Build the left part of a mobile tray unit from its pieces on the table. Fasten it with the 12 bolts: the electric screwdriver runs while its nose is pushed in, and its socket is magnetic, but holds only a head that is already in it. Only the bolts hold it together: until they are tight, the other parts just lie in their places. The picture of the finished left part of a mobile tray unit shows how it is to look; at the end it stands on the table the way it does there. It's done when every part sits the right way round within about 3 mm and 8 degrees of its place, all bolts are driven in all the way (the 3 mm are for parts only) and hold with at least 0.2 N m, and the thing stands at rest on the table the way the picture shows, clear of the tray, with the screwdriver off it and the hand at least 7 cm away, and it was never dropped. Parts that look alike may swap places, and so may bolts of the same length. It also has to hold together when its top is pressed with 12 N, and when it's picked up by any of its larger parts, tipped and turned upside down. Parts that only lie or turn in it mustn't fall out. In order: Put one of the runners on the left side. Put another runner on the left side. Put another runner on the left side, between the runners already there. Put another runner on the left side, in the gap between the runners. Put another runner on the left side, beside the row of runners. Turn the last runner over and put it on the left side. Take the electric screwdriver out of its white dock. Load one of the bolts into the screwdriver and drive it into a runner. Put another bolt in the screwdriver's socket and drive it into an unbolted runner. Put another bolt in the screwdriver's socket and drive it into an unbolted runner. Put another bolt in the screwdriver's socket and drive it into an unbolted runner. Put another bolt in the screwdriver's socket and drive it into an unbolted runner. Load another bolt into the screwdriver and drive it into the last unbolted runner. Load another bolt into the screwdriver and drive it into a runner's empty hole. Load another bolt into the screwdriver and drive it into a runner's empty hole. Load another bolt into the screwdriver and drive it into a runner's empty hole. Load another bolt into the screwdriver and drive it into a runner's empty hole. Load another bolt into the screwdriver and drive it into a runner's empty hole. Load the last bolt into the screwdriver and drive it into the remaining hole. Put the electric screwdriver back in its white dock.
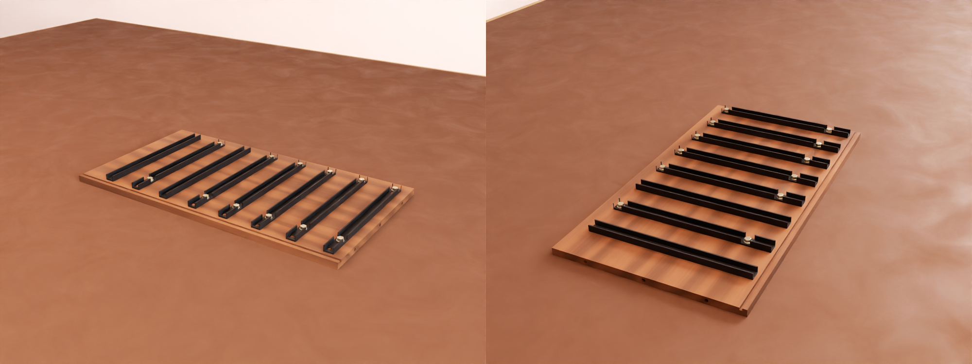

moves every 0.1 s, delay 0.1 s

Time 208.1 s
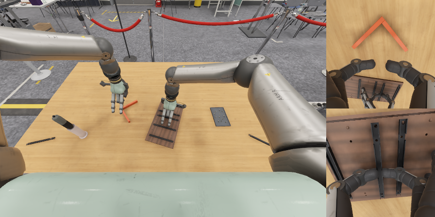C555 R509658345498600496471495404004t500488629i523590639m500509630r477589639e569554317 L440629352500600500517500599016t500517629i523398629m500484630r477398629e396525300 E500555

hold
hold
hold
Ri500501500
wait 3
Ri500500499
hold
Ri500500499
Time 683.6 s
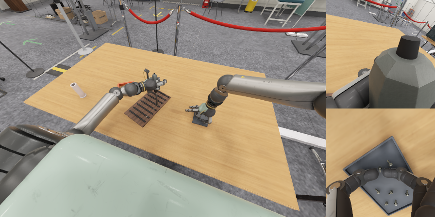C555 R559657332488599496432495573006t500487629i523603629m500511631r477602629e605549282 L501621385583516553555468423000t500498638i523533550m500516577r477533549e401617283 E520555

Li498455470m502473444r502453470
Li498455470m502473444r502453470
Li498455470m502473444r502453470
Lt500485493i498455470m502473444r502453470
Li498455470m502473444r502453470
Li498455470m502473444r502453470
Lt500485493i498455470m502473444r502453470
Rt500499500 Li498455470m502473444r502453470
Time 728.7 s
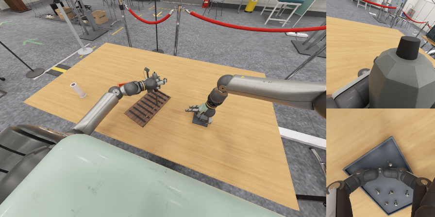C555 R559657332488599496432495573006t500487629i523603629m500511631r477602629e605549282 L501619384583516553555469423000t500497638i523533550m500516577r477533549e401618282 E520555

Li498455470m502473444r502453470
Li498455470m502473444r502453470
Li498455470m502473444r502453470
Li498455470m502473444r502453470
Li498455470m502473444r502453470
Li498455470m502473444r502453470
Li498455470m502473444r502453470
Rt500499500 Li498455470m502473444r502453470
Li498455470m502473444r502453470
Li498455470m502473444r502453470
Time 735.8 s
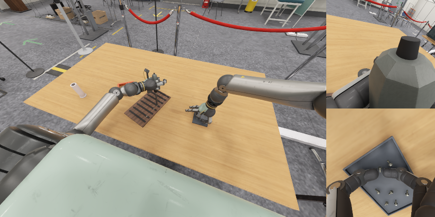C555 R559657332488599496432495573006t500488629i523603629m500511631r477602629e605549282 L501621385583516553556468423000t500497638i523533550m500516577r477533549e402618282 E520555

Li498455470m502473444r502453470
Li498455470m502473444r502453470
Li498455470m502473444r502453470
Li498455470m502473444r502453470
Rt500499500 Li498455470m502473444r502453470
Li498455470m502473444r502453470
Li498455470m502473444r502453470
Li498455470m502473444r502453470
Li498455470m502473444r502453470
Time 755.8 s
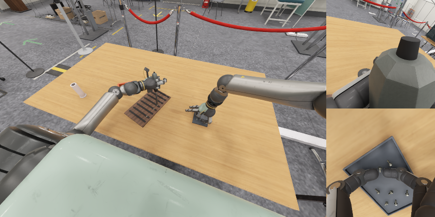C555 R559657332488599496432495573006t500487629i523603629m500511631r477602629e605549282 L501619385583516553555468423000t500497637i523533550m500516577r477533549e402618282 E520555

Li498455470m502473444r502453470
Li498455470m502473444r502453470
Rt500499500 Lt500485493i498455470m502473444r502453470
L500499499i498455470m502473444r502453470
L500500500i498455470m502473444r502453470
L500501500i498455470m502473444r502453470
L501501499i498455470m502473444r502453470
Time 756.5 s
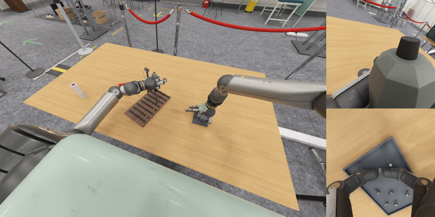C555 R559657332488599496432495573006t500487629i523603629m500511631r477602629e605549282 L501619385583516553555468423000t500497638i523533550m500516577r477533549e402618282 E520555

L500502498i498455470m502473444r502453470
L500503498i498455470m502473444r502453470
L500504499i498455470m502473444r502453470
L500503499i498455470m502473444r502453470
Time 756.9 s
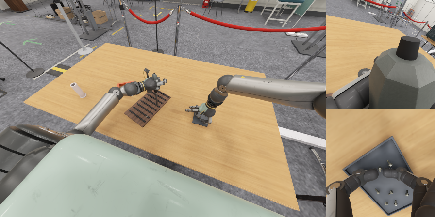C555 R559657332488599496432495573006t500487629i523603629m500511631r477602629e605549282 L501621385583516553555468423000t500497638i523533550m500516577r477533549e402618282 E520555

L501498498i498455470m502473444r502453470
L501498498i498455470m502473444r502453470
Rt500500501 Li498455470m502473444r502453470
L500498499i498455470m502473444r502453470
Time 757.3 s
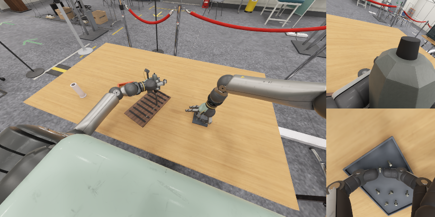C555 R559657332488599496432495573006t500487629i523603629m500511631r477602629e605549282 L501621385583516553555468423000t500497638i523533550m500516577r477533549e402618282 E520555

Li498455470m502473444r502453470
Li498455470m502473444r502453470
Li498455470m502473444r502453470
Li498455470m502473444r502453470
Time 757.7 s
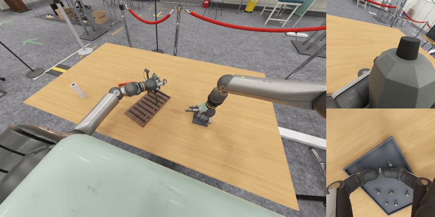C555 R559657332488599496432495573006t500487629i523603629m500511631r477602629e605549282 L501621385583516553555468423000t500497638i523533550m500516577r477533549e402618282 E520555

Li498455470m502473444r502453470
Lt500484492i498455470m502473444r502453470
Li498455470m502473444r502453470
Li498455470m502473444r502453470
Li498455470m502473444r502453470
Li498455470m502473444r502453470
Li498455470m502473444r502453470
Li498455470m502473444r502453470
Li498455470m502473444r502453470
Li498455470m502473444r502453470
Li498455470m502473444r502453470
Li498455470m502473444r502453470
Li498455470m502473444r502453470
Rt500500499 Li498455470m502473444r502453470
Rt500500499 Li498455470m502473444r502453470
Rt500500499 Li498455470m502473444r502453470
Rt500500501 Li498455470m502473444r502453470
Rt500500501 Lt500484491i498455470m502473444r502453470
Li498455470m502473444r502453470
Li498455470m502473444r502453470
Li498455470m502473444r502453470
Li498455470m502473444r502453470
Li498455470m502473444r502453470
Lt500485493i498455470m502473444r502453470
Li498455470m502473444r502453470
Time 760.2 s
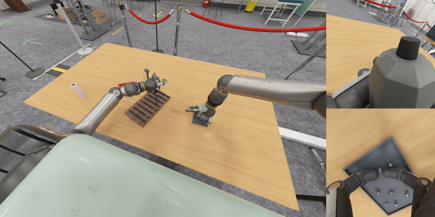C555 R559657332488599496432495573006t500488629i523603629m500511631r477602629e605549282 L501621385583516553555468423000t500497637i523533550m500516577r477533549e402618282 E520555

Li498455470m502473444r502453470
Lt500485493i498455470m502473444r502453470
Rt500499500 Li498455470m502473444r502453470
Li498455470m502473444r502453470
Li498455470m502473444r502453470
Li498455470m502473444r502453470
Li498455470m502473444r502453470
Rt500500501 Li498455470m502473444r502453470
Li498455470m502473444r502453470
Li498455470m502473444r502453470
Li498455470m502473444r502453470
Li498455470m502473444r502453470
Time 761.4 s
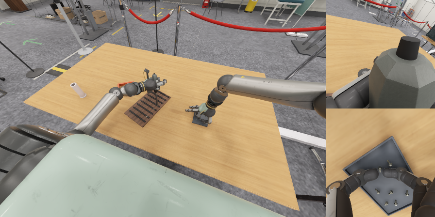C555 R559657332488599496432495573006t500487629i523603629m500511631r477602629e605549282 L501621385583516553555468423000t500497638i523533550m500516577r477533549e402618282 E520555

Li498455470m502473444r502453470
Li498455470m502473444r502453470
Li498455470m502473444r502453470
Li498455470m502473444r502453470
Li498455470m502473444r502453470
Li498455470m502473444r502453470
Li498455470m502473444r502453470
Li498455470m502473444r502453470
Li498455470m502473444r502453470
Li498455470m502473444r502453470
Rt500499500 Li498455470m502473444r502453470
Li498455470m502473444r502453470
Li498455470m502473444r502453470
Li498455470m502473444r502453470
Li498455470m502473444r502453470
Li498455470m502473444r502453470
Li498455470m502473444r502453470
Rt500500501 Li498455470m502473444r502453470
Li498455470m502473444r502453470
Li498455470m502473444r502453470
Li498455470m502473444r502453470
Li498455470m502473444r502453470
Li498455470m502473444r502453470
Li498455470m502473444r502453470
Li498455470m502473444r502453470
Li498455470m502473444r502453470
Li498455470m502473444r502453470
Li498455470m502473444r502453470
Li498455470m502473444r502453470
Li498455470m502473444r502453470
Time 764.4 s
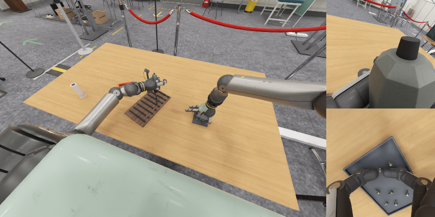C555 R559657332488599496432495573006t500487629i523603629m500511631r477602629e605549282 L501621385583516553555468423000t500497638i523533550m500516577r477533549e402618282 E520555

Li498455470m502473444r502453470
Li498455470m502473444r502453470
Li498455470m502473444r502453470
Li498455470m502473444r502453470
Li498455470m502473444r502453470
Li498455470m502473444r502453470
Li498455470m502473444r502453470
Li498455470m502473444r502453470
Rt500499500 Lt500484492i498455470m502473444r502453470
Li498455470m502473444r502453470
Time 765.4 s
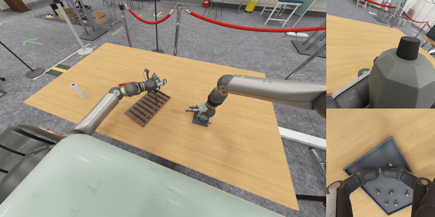C555 R559657332488599496432495573006t500487629i523603629m500511631r477602629e605549282 L501621385583516553555468423000t500497638i523533550m500516577r477533549e402618282 E520555

Li498455470m502473444r502453470
Li498455470m502473444r502453470
Li498455470m502473444r502453470
Li498455470m502473444r502453470
Li498455470m502473444r502453470
Li498455470m502473444r502453470
Rt500500501 Li498455470m502473444r502453470
Li498455470m502473444r502453470
Li498455470m502473444r502453470
Li498455470m502473444r502453470
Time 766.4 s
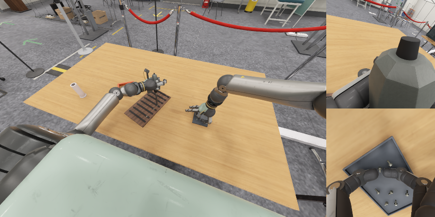C555 R559657332488599496432495573006t500487629i523603629m500511631r477602629e605549282 L501621385583516553555468423000t500497638i523533550m500516577r477533549e402618282 E520555

Li498455470m502473444r502453470
Li498455470m502473444r502453470
Li498455470m502473444r502453470
Li498455470m502473444r502453470
Li498455470m502473444r502453470
Li498455470m502473444r502453470
Li498455470m502473444r502453470
Li498455470m502473444r502453470
Li498455470m502473444r502453470
Li498455470m502473444r502453470
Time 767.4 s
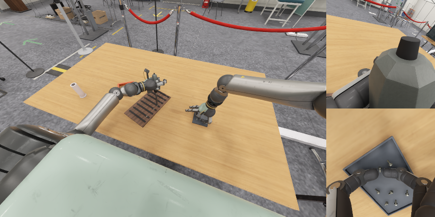C555 R559657332488599496432495573006t500487629i523603629m500511631r477602629e605549282 L501621385583516553555468423000t500497638i523533550m500516577r477533549e402618282 E520555

Li498455470m502473444r502453470
Li498455470m502473444r502453470
Li498455470m502473444r502453470
Li498455470m502473444r502453470
Li498455470m502473444r502453470
Li498455470m502473444r502453470
Li498455470m502473444r502453470
Li498455470m502473444r502453470
Li498455470m502473444r502453470
Li498455470m502473444r502453470
Rt500499500 Li498455470m502473444r502453470
Li498455470m502473444r502453470
Li498455470m502473444r502453470
Lt500484491i498455470m502473444r502453470
Li498455470m502473444r502453470
Li498455470m502473444r502453470
Li498455470m502473444r502453470
Li498455470m502473444r502453470
Lt500485493i498455470m502473444r502453470
Rt500500501 Li498455470m502473444r502453470
Li498455470m502473444r502453470
Li498455470m502473444r502453470
Li498455470m502473444r502453470
Li498455470m502473444r502453470
Li498455470m502473444r502453470
Li498455470m502473444r502453470
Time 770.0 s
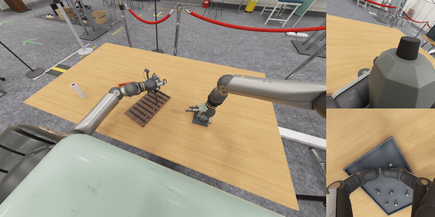C555 R559657332488599496432495573006t500487629i523603629m500511631r477602629e605549282 L501621385583516553555468423000t500497638i523533550m500516577r477533549e402618282 E520555

Lt500485493i498455470m502473444r502453470
Li498455470m502473444r502453470
Li498455470m502473444r502453470
Li498455470m502473444r502453470
Li498455470m502473444r502453470
Li498455470m502473444r502453470
Li498455470m502473444r502453470
Li498455470m502473444r502453470
Li498455470m502473444r502453470
Rt500499500 Li498455470m502473444r502453470
Rt500500499 Li498455470m502473444r502453470
Rt500500499 Li498455470m502473444r502453470
Rt500500501 Li498455470m502473444r502453470
Rt500500501 Li498455470m502473444r502453470
Li498455470m502473444r502453470
Li498455470m502473444r502453470
Lt500484492i498455470m502473444r502453470
Li498455470m502473444r502453470
Li498455470m502473444r502453470
Li498455470m502473444r502453470
L500499500i498455470m502473444r502453470
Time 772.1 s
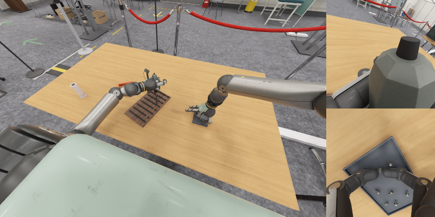C555 R559657332488599496432495573006t500488629i523603629m500511631r477602629e605549282 L501621385583516553555468423000t500497638i523533550m500516577r477533549e402618282 E520555

L500499501i498455470m502473444r502453470
L500499502i498455470m502473444r502453470
Li498455470m502473444r502453470
L500499501i498455470m502473444r502453470
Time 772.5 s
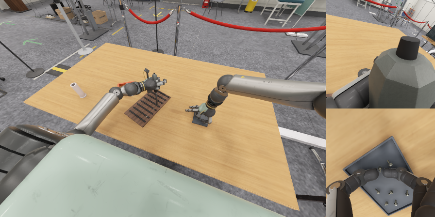C555 R559657332488599496432495573006t500488629i523603629m500511631r477602629e605549282 L501621386583516553555468423000t500497638i523533550m500516577r477533549e402618283 E520555

Li498455470m502473444r502453470
Rt500499500 L500498499501500500500i498455470m502473444r502453470
L501494492506500501500i498455470m502473444r502453470
L503491483513500503500t500484491i498455470m502473444r502453470
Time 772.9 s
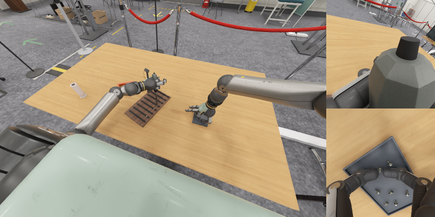C555 R559657332488599496432495573006t500488629i523603629m500511631r477602629e605549282 L501621386583515553555468423000t500497638i523533550m500516577r477533549e403618283 E520555

L504489477516500503500i498455470m502473444r502453470
L505490476516500503500i498455470m502473444r502453470
L506491476516501503500i498455470m502473444r502453470
L506493477515501503500i498455470m502473444r502453470
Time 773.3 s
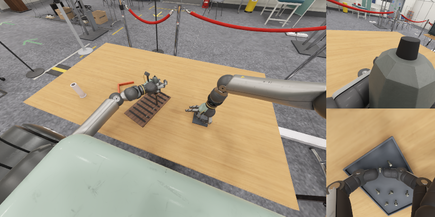C555 R559657332488599496432495573006t500487629i523603629m500511631r477602629e605549282 L502618378583507556556487418000t500497637i523533550m500516577r477533549e401620275 E520555

L504495485510500502500i498455470m502473444r502453470
Rt500500501 L502498493t500485493i498455470m502473444r502453470
Li498455470m502474442r502453470
Li498455470m502474442r502453470
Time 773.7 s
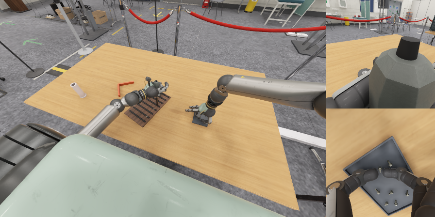C555 R559657332488599496432495573006t500487629i523603629m500511631r477602629e605549282 L504616372583501556556501417000t500496637i523533550m500516577r477533549e400621270 E520555

Li498455470m502474443r502453470
Li498455470m502474443r502453470
Li498455470m502474443r502453470
Li498455470m502474443r502453470
Rt500501500 Li498455470m502474443r502453470
L500500499t500485493i498455470m502474443r502453470
L500502499i498455470m502474443r502453470
L500505499i498455470m502474443r502453470
L501509499i498455470m502474443r502453470
Rt500499500 L500510499i498455470m502474443r502453470
